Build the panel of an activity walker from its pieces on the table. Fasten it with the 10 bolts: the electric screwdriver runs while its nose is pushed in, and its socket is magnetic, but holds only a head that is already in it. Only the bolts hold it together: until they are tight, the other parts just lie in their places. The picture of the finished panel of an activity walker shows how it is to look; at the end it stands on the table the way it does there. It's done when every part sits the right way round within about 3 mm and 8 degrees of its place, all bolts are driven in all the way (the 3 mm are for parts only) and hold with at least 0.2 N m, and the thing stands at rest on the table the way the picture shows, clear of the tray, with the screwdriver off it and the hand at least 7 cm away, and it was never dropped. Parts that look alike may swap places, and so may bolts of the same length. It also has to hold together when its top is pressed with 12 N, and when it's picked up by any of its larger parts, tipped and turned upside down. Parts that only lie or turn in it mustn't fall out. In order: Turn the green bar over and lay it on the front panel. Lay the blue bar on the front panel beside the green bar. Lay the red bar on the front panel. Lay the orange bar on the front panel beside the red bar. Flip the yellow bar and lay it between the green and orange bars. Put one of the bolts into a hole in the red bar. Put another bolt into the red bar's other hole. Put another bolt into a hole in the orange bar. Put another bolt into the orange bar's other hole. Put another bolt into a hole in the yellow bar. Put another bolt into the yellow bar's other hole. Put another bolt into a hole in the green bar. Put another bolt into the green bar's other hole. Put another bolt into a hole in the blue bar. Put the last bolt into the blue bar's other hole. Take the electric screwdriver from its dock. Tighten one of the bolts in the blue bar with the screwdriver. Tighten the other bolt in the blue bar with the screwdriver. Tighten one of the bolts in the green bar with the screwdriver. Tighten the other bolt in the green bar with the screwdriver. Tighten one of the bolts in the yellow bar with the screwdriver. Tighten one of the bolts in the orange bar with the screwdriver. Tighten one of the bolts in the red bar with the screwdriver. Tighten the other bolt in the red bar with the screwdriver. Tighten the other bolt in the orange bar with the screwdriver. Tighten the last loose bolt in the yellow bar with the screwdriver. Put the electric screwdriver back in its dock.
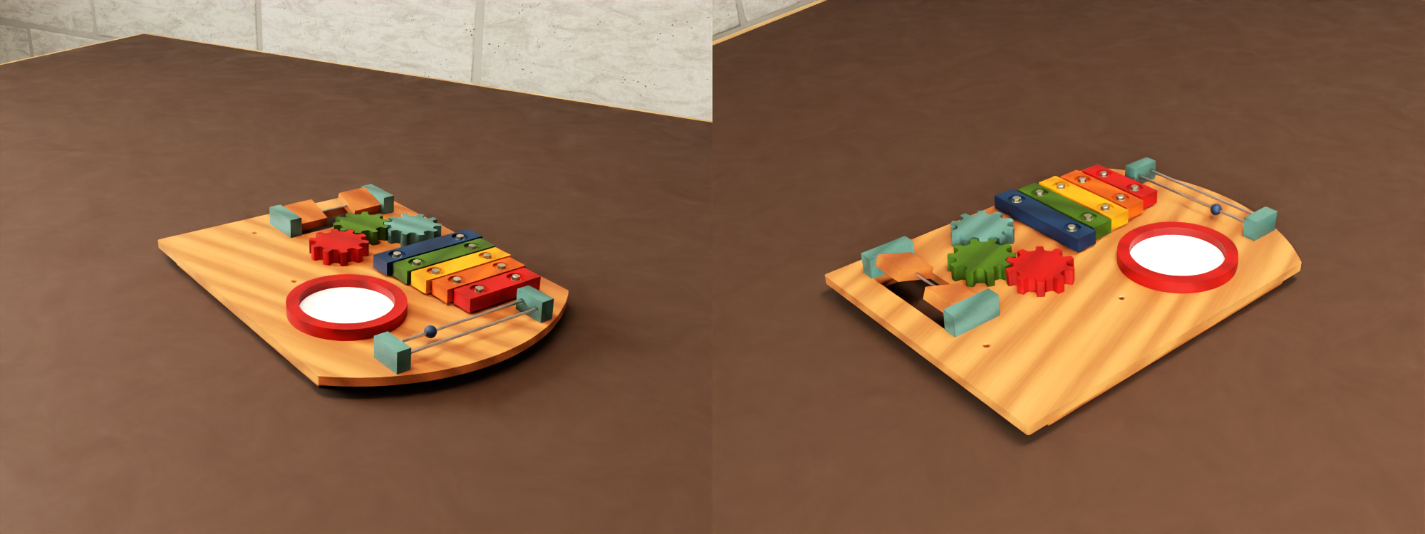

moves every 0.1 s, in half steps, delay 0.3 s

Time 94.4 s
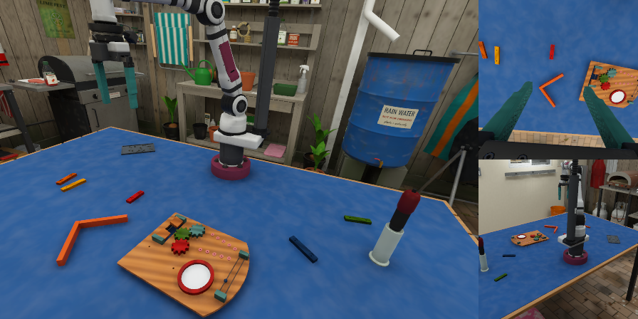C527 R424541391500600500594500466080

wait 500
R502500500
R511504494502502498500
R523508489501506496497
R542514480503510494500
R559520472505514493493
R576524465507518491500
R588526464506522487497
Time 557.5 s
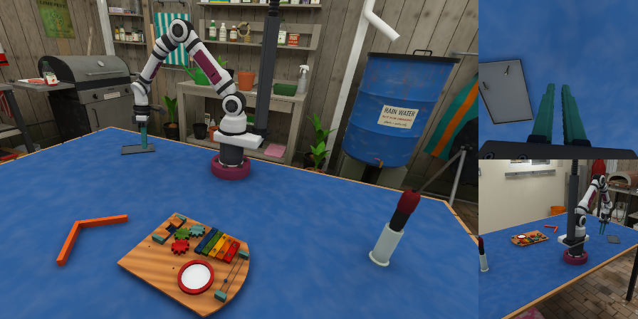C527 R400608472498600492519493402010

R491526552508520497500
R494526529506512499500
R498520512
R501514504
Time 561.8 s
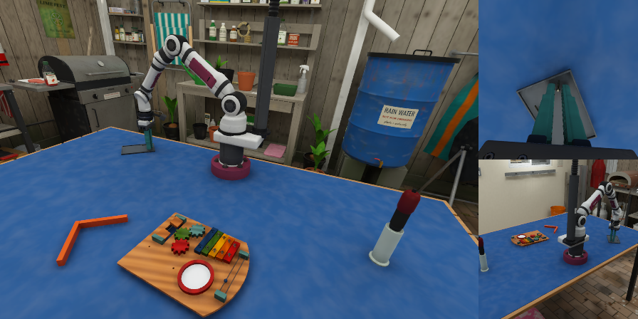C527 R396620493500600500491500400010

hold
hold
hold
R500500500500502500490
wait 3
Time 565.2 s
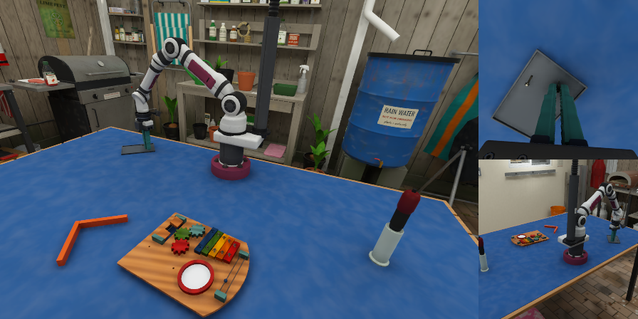C527 R394621493500600500582500443006

hold
R500500500500500500514
R500500500500500500504
hold
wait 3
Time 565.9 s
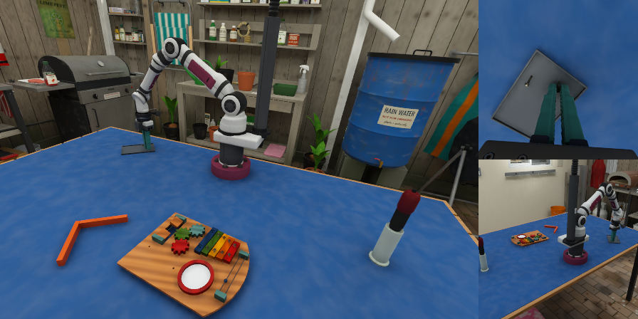C527 R394621493500600500582500443013

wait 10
R500496500
R500492500
R500488500505500495500
R500484498513500490500
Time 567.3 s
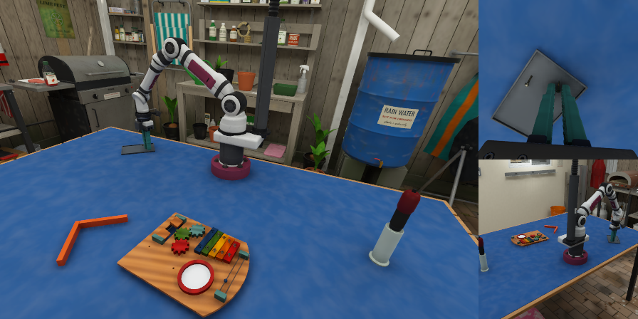C527 R394621493500600500582500443010

R499482496524500483500
R499482496535500475500
R497482496546500469500
R495484497554500464500
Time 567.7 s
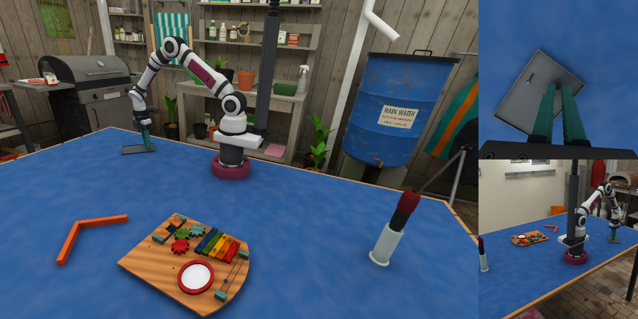C527 R394618493505600507582499443010

R495484495556500464500
R495486495556498464500
R495492495548498469500
R497500494539500475500
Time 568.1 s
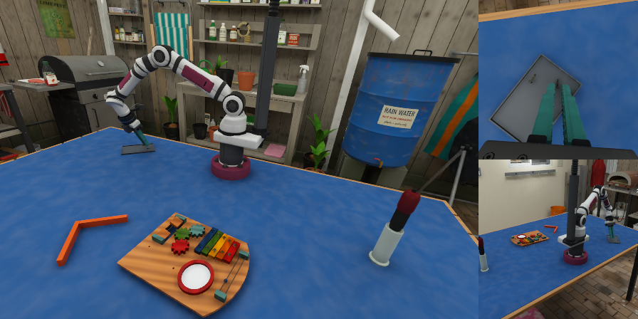C527 R393614492528587540582500443010

R497510494526500482500
R499518496515500488500
R502518500507500493500
R500514500
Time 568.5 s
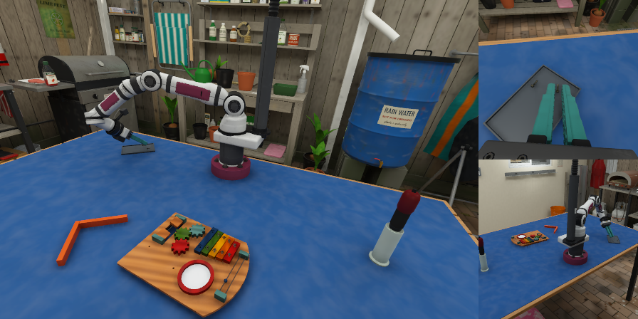C527 R392613491544562565582501443010

R500510500
R500504500
hold
hold
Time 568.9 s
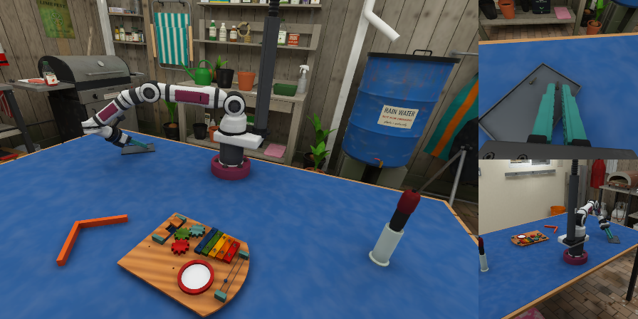C527 R392616491546557567582500443010

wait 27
R502502502
R503506504
R505510507
R506512511
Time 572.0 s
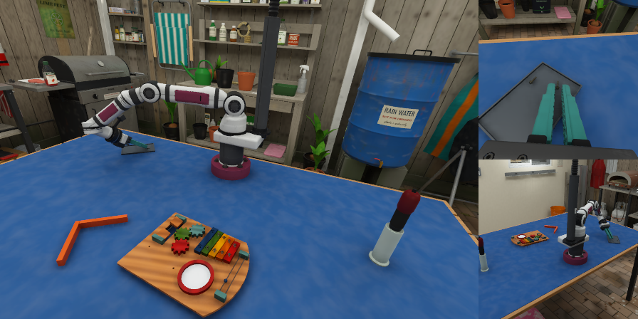C527 R392616491546558567582500443010

R506510511
R505508509502500502500
R503506506
R503504504500500500500
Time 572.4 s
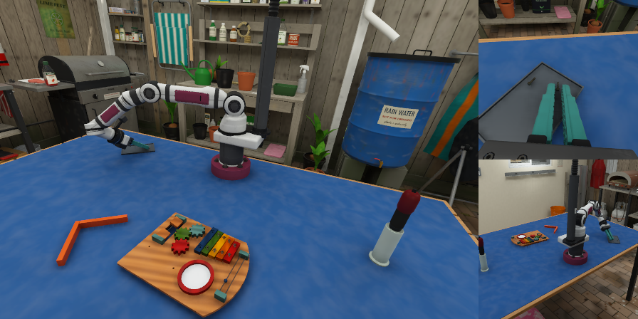C527 R393618492546557567582500443010

hold
hold
hold
hold
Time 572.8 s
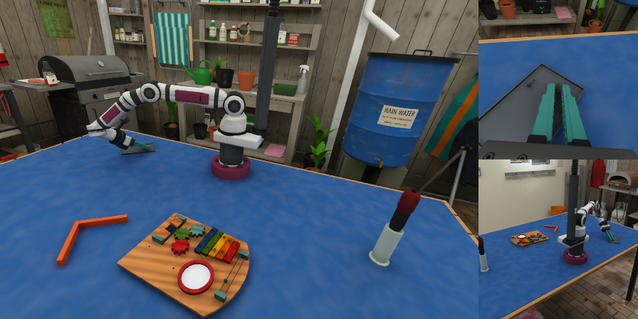C527 R394619494546557568582501443010

R500502500500500500490
hold
hold
hold
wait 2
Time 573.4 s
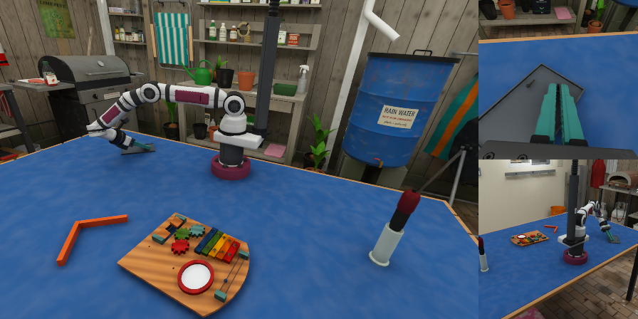C527 R394619494546557568582501443006

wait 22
R500498500
R500494500
R501484494498498500500
R504472485496498501500
R510466468490496499500
R517464447486492500500
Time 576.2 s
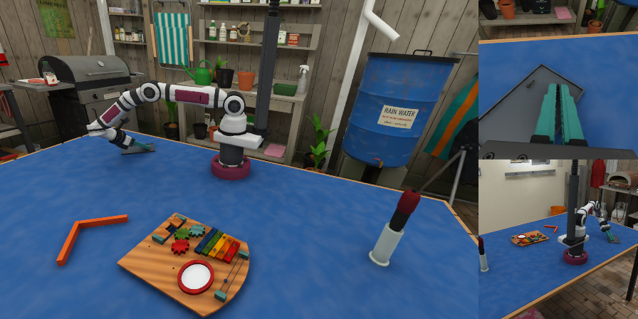C527 R394619494546557568582501443006

R525470428482488498500
R529478413476486499500
R531484405473486498500
R535488402471486498500
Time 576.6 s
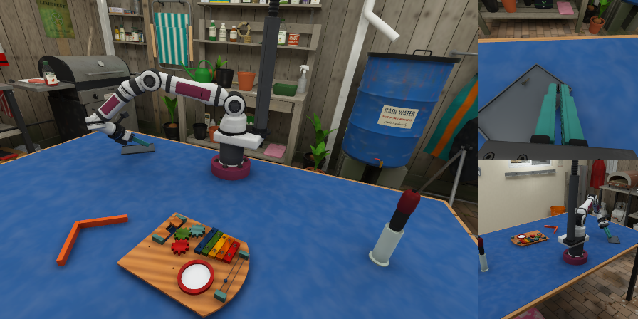C527 R396612487542562566585498447006

R537488402471486498500
R537486402472486500500
R541488402473486498500
R543490401473484498500
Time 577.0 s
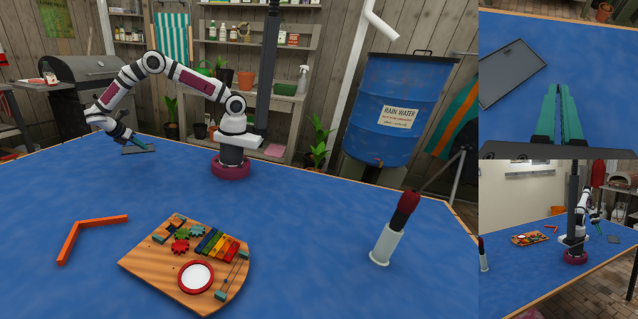C527 R403608467535573559591489459006

R543492403471484498500
R545492403471486498500
R548492405471486498500
R550494404472484500500
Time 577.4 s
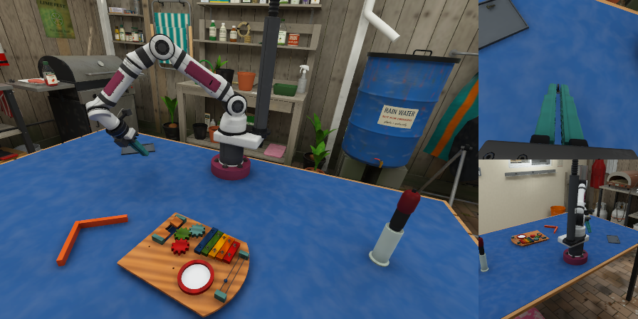C527 R411605446528583548595483473006

R552494404472484500500
R554494406473486498500
R554494406473484498500
R556496406471484498500
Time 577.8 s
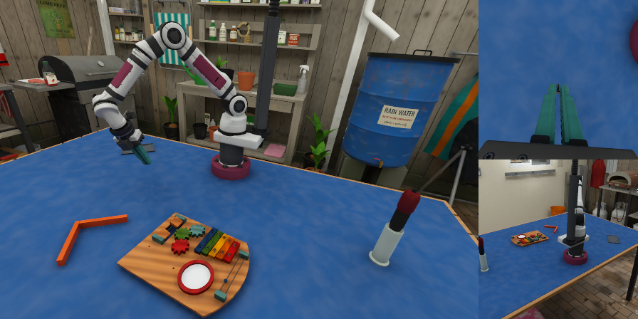C527 R422604426523591534597480489006

R558498407471484498500
R558498409471484498500
R561498411471484498500
R563498413471484498500
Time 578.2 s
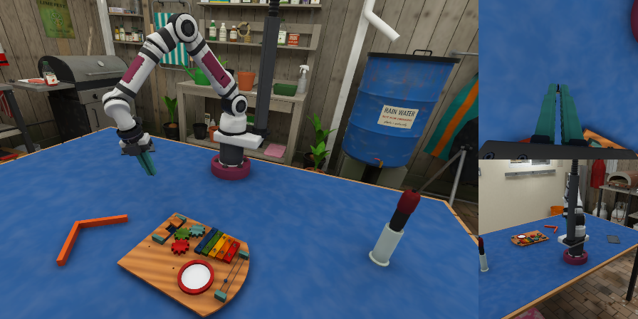C527 R433602405520596519598479505006

R563496413471484498500
R565496414471484498500
R567498416469484498500
R569502416469482498500
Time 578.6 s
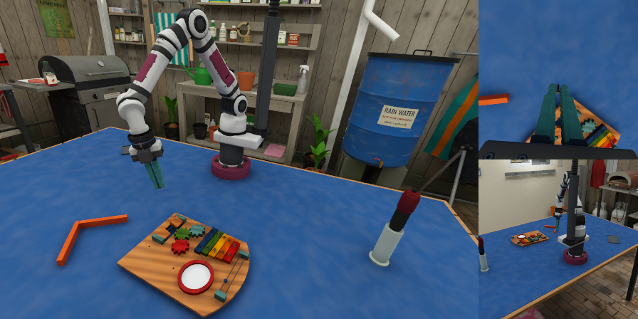C527 R446602386519598502596481521006

R570502418471482498500
R572502418471482498500
R572504422471484498500
R569508428471486498500
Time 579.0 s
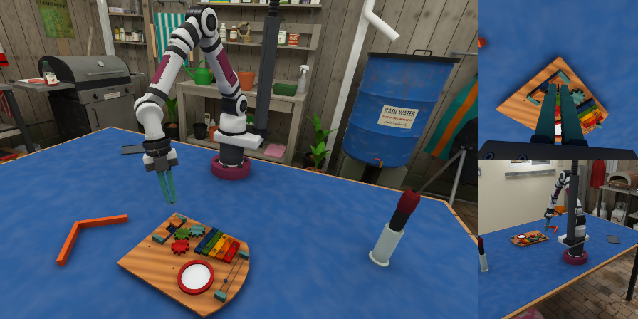C527 R461602368519597485592487536006

R556514440475488497500
R540522456482490498500
R527528474490492499500
R513528488
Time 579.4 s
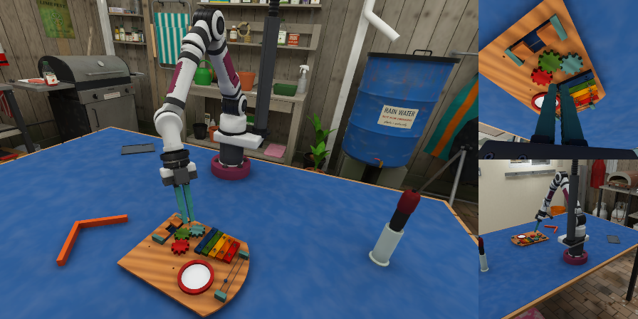C527 R476603352522593469587495548006

R503522495
R500512500498500500500
R500506500
hold
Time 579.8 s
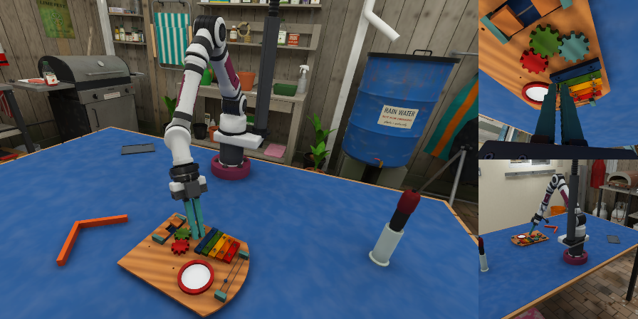C527 R482609346525590463585498553006

hold
hold
hold
hold
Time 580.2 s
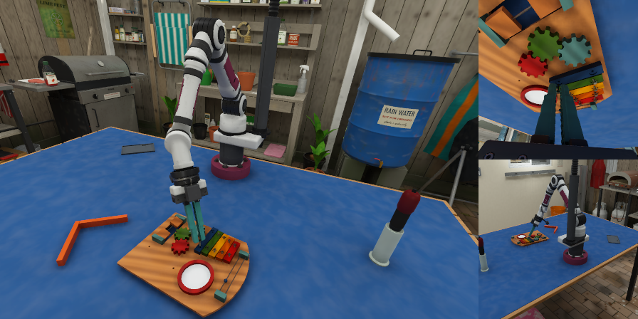C527 R482611346525589463585499553006

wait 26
R500504500
R502506500
R502508500
R500508500
R500506500
R500504500
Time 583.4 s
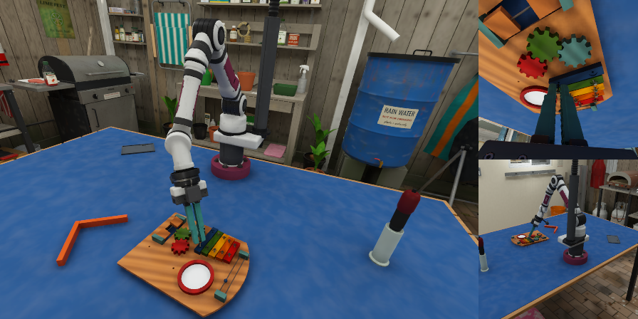C527 R482612346525589463585499553006

hold
hold
hold
hold
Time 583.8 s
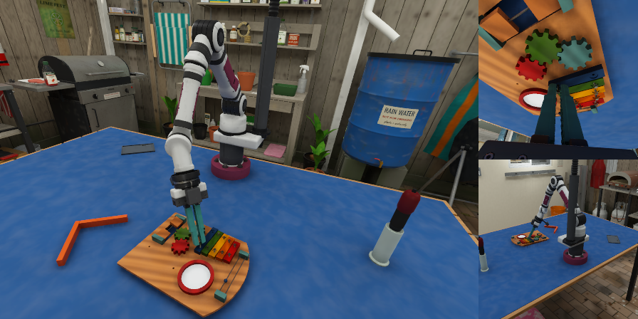C527 R482613346525589463585499553006

hold
R500502500
R500504500
R500504500
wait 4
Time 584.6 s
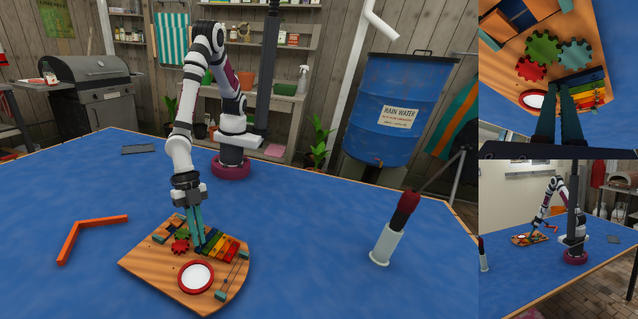C527 R482613346525589463585499553006

R500500500500500500509
hold
R500500500500500500515
R500500500500500500504
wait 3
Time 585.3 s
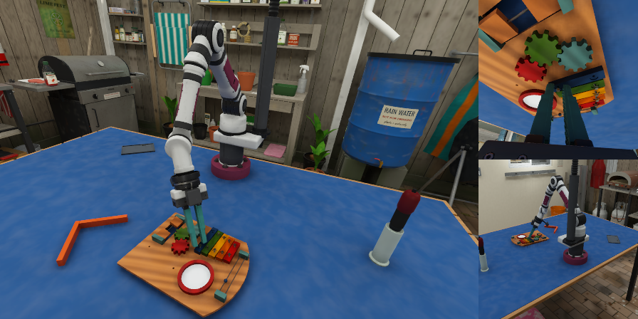C527 R482614346525589463585499553020

hold
hold
hold
hold
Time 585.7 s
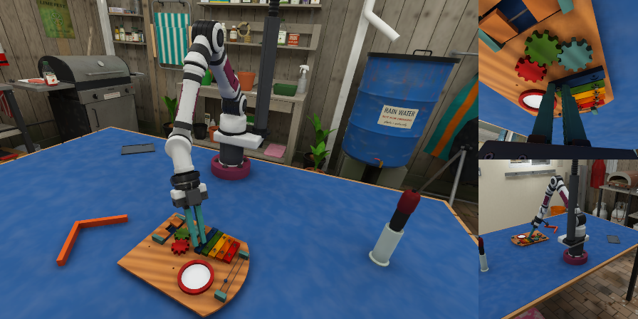C527 R482614346525589463585499553010

hold
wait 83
R500494500
R498486502500502500500
R491476509502506498500
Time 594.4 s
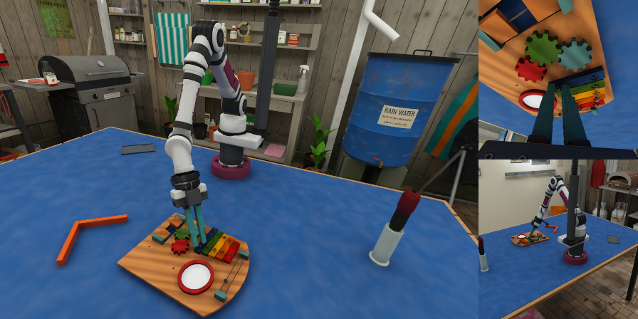C527 R482614346525589463585499553010

R481468521505510495500
R464466535509520493500
R448472549511532490505
R434482563515542488500
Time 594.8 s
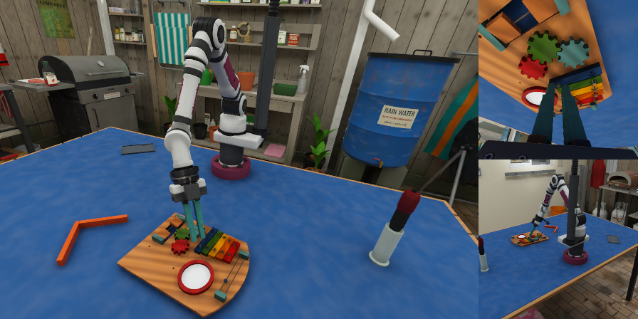C527 R481610347525589463586498551010

R427490574518548485500
R426494577518552485500
R426496579518554485500
R426498581518554485500
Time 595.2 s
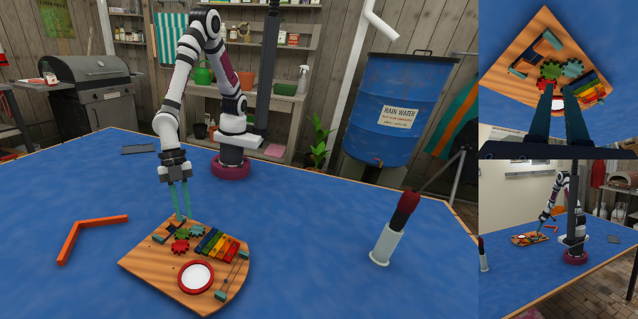C527 R469604359523591464596487526015

R428498582518556485500
R430498582518556485500
R431498584516556488500
R431500586516558488500
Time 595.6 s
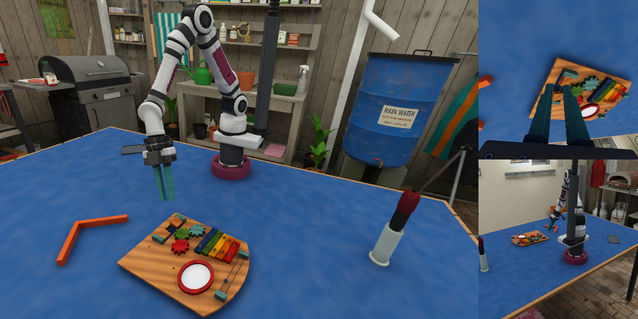C527 R453603376520592466595474485015

R433504588516558488504
R435504590515556488500
R435502590515556490500
R437502589515556490500
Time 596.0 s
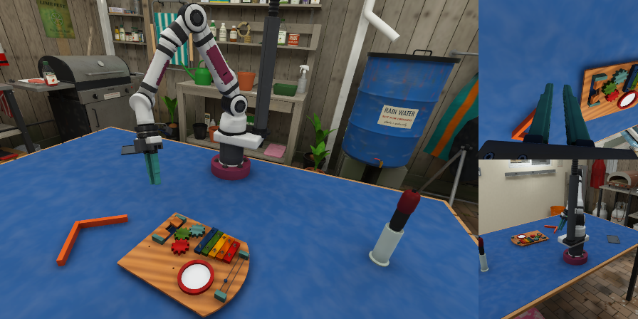C527 R438602394516593468577468444015

R440504591515556490500
R442504593513556490500
R444506594513554492500
R446506594513552492500
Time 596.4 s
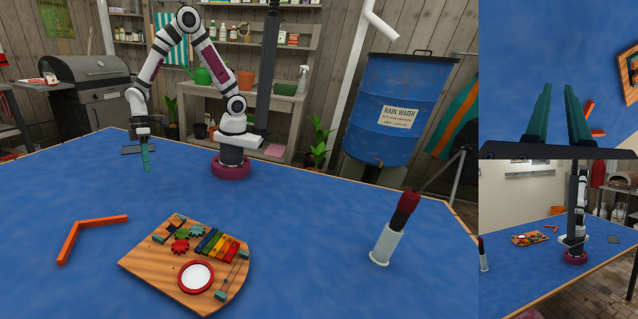C527 R425602413512595471544468416019

R448506594513552492500
R450508596513552492500
R451510598515552494505
R453510599515550494500
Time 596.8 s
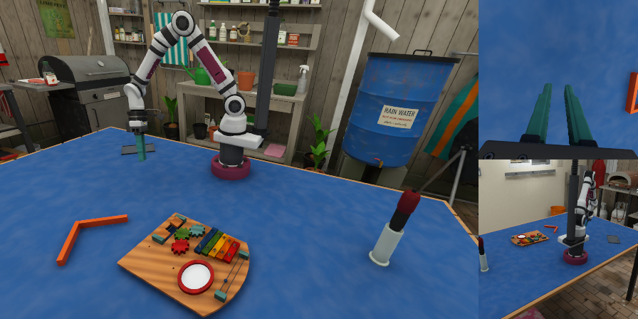C527 R413603433508596474505473404019

R453510601514548496500
R455512603514548496500
R457512603516548496500
R460514604516548498500
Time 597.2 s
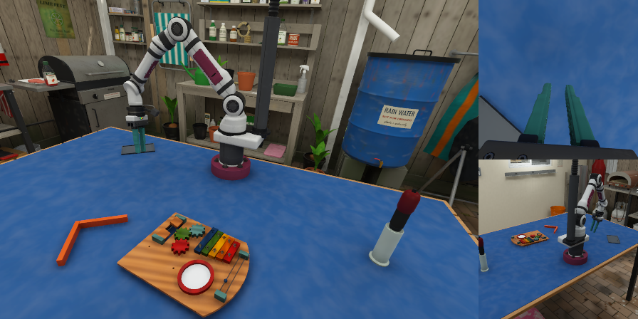C527 R403605454505598480468483407024

R462514604516548500500
R464516606516548500500
R465518602516546500500
R470520589514540500500
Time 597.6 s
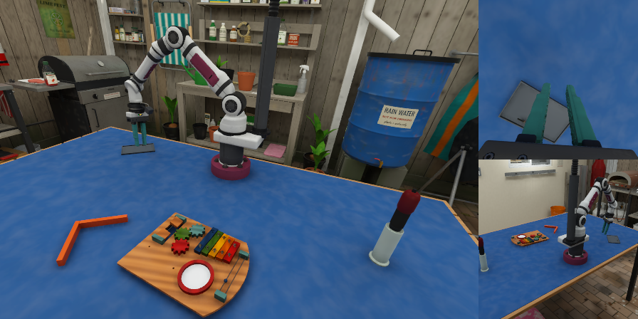C527 R394608476503599488436492423024

R476522574512532500500
R485526551508522503500
R492526527506512503500
R496520513
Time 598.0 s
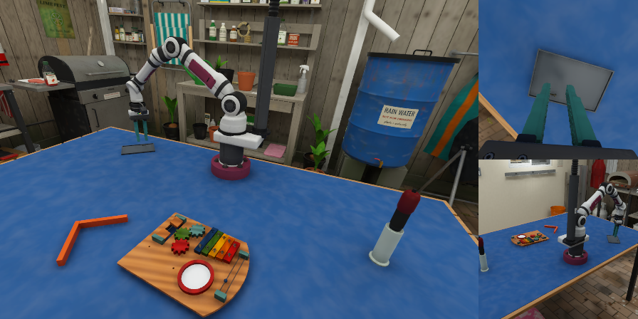C527 R387612496502600496415499447024

R499512504
hold
hold
hold
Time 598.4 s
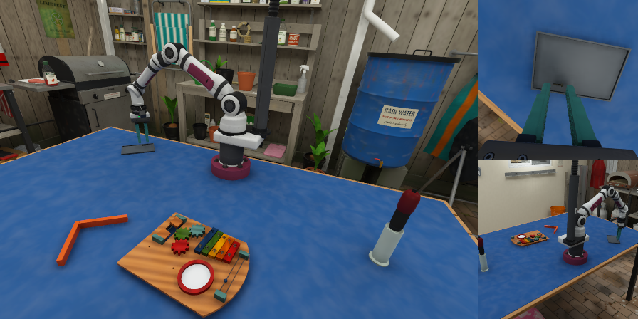C527 R386616502501600499412500453024

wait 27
R500502500
R500506500
R500510500500498500500
R500514500502496500500
R500516502502496500500
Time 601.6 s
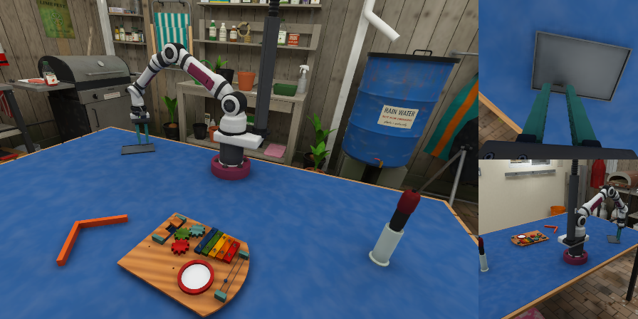C527 R386617502500600500412500453024

R500514502500496500500
R500510500
R500506500
hold
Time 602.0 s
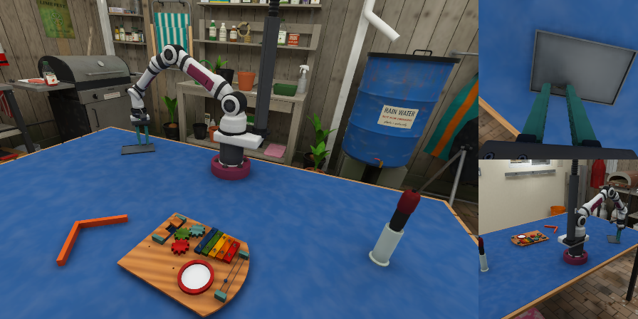C527 R386620502501600501413501451024

R500502500
hold
hold
hold
R500502500500500500476
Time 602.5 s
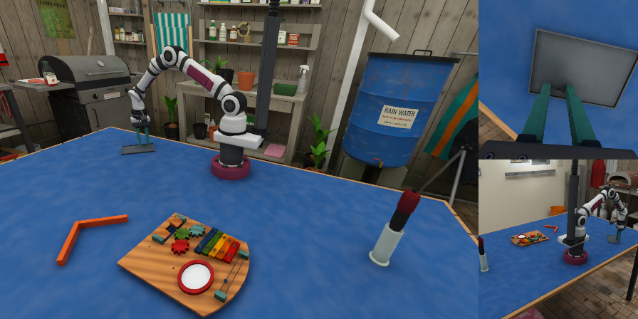C527 R386621502500600500413500451024

hold
hold
hold
hold
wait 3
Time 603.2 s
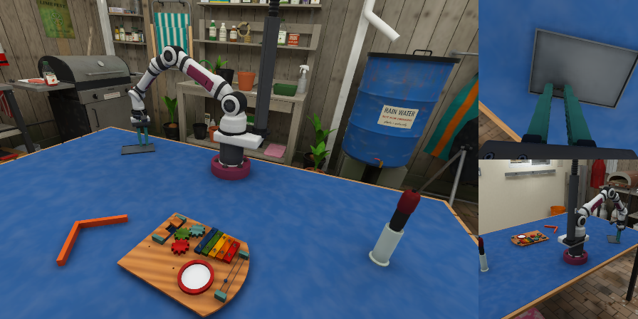C527 R386621502500600500413500451017

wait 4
R500500500
R500496500
R500490500500494500500
R502486498500482500500
R503488495500470500500
R505490493500456500500
R505494493500444498500
R507500491500440498500
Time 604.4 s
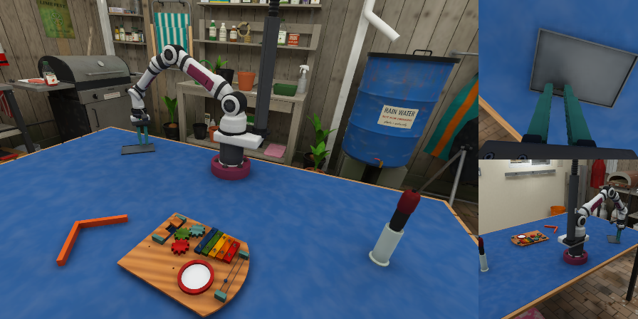C527 R386619502500600500416500445017

R507504491500446498500
R505508493500456500500
R503510495500470500500
R502512498500484500500
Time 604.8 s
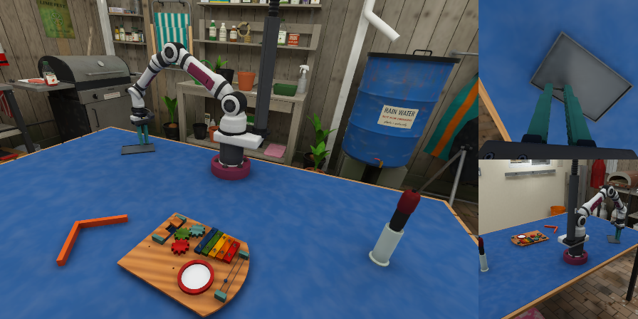C527 R387618500501600500444501417017

R500510500500494500500
R500506500
R502504500
hold
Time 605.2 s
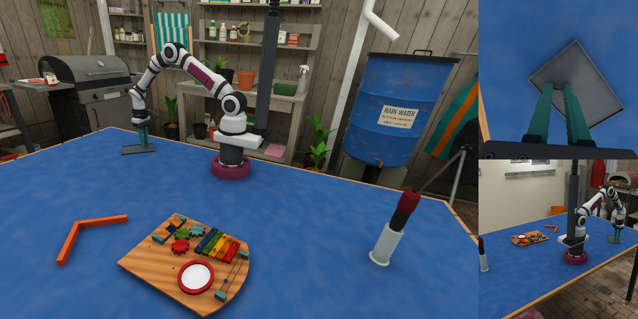C527 R388620499501600501465501406017

hold
hold
hold
R500500500500500500515
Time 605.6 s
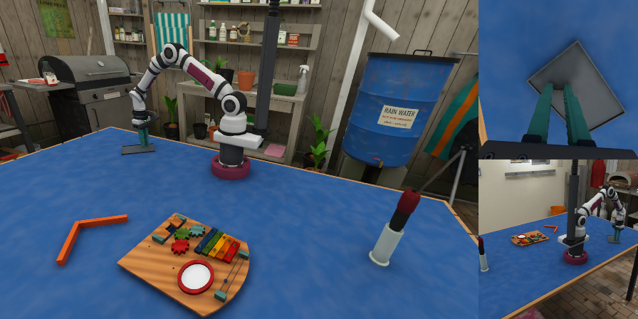C527 R388621499500600500465501406017

R500500500500500500507
hold
hold
hold
hold
